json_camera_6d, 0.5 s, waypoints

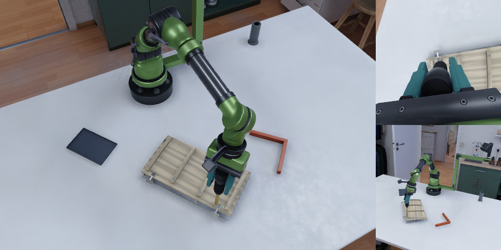R 82 155 854, -14 78 62, -88 -38 28, 39. Camera 967, 0 -59 -81
{"arm": {"position": [0.082, 0.155, 0.854], "rotation": [-0.453, 0.503, -0.736, -0.881, -0.380, 0.282], "gripper": 0.039}}

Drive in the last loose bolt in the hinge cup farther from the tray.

{"arm": {"position": [0.082, 0.159, 0.860], "rotation": [-0.453, 0.500, -0.738, -0.881, -0.378, 0.284], "gripper": 0.000}}
